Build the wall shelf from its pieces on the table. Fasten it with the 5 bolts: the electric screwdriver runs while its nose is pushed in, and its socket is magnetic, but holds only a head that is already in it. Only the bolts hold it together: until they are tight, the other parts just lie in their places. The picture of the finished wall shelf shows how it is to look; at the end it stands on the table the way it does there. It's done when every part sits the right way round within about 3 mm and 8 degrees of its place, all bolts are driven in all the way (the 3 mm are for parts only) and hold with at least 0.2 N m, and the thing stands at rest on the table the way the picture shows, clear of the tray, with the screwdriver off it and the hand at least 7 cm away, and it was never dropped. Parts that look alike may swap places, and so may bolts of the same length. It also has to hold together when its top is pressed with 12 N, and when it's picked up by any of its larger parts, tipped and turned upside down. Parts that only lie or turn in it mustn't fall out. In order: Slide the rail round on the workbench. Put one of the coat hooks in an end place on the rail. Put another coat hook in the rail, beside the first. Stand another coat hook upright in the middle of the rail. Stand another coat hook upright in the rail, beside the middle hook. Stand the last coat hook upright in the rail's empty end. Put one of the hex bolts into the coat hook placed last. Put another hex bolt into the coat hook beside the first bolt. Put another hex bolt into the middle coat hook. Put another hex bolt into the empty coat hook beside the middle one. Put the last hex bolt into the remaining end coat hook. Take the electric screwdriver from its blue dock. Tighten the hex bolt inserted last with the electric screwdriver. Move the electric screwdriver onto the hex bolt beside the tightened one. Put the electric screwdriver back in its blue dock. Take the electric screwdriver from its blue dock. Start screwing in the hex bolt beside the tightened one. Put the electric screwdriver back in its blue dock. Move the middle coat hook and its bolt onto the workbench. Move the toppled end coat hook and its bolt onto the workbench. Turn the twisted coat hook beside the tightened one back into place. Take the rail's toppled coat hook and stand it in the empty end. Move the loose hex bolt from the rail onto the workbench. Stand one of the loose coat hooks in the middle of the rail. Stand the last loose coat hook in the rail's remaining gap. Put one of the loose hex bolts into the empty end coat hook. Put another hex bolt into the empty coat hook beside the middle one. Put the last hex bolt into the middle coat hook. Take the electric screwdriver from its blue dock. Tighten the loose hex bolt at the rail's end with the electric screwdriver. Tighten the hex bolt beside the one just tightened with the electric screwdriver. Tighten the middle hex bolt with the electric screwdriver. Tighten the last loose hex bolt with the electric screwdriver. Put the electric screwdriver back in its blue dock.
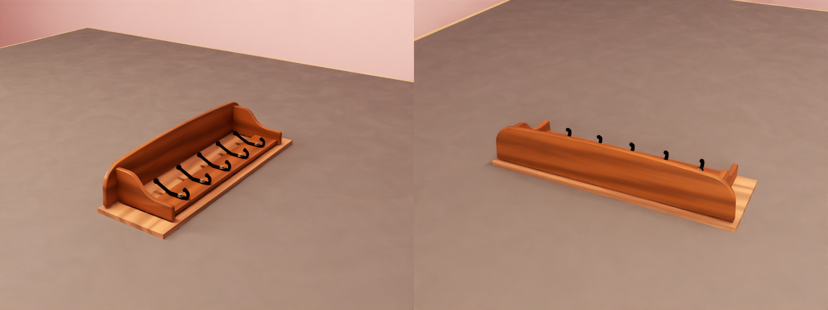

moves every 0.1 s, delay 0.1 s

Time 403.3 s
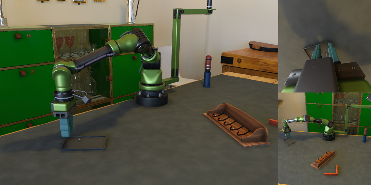C517 R434608461500600500507500600026e497529502

R520502498
R522503498500501500500
R521503498
R516504498500501500500
R511505499
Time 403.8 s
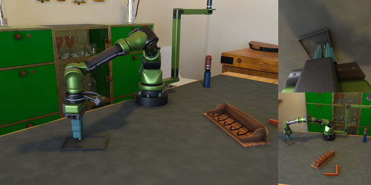C517 R445610460500600500509500600013e505526502

R505505500
R502505500
R500505500
R500504500
R500503500
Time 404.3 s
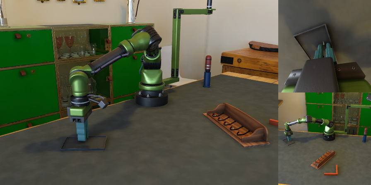C517 R448612460500600500510500600013e507526501

hold
hold
hold
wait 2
Re489489507
hold
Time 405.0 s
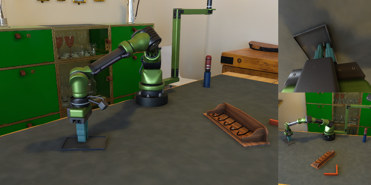C517 R448613460500600500510500600013e507527501

hold
hold
R500500500500500500493
hold
hold
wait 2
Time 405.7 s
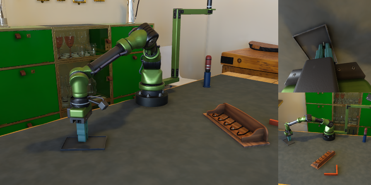C517 R448613460500600500510500600007e504524503

hold
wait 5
Re495496503
hold
hold
hold
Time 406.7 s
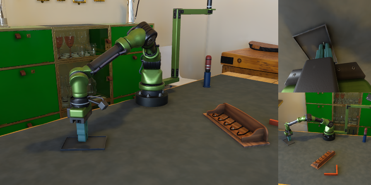C517 R448613460500600500510500600007e503523503

R500499500
R500497500
R502494499
R505491498500500499500
R510490497500499497500
R517489494500499495500
